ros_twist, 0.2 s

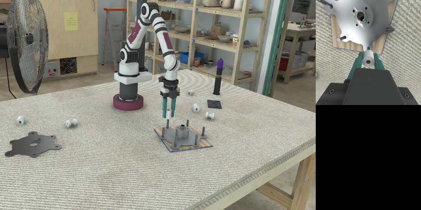R 361 -21 842, 0 0 -100, -26 -97 0, 29. Camera 1332 -920 1419, -70 60 -37, 63 77 6

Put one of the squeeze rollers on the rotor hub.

twist: {linear: {x: 0.000, y: 0.000, z: -0.021}, angular: {x: 0.00, y: 0.00, z: 0.00}}
gripper: {position: 0.020}
